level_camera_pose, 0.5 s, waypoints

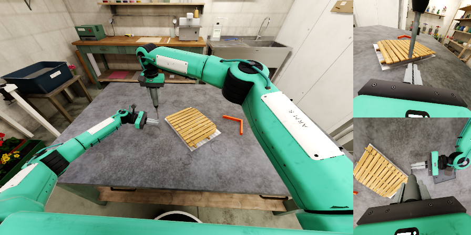R -114 353 525, 0 100 1, -100 0 5, 34. L -125 537 514, 98 19 -5, -6 0 -100, 2. Base. Camera 599, 0 69 72, 100 0 0
R471588381500600501400500505034 L469634378598519495494500400002 B500500500

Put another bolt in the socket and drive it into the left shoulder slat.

R471588381500600501400500505025 L469631381598519495494500400000
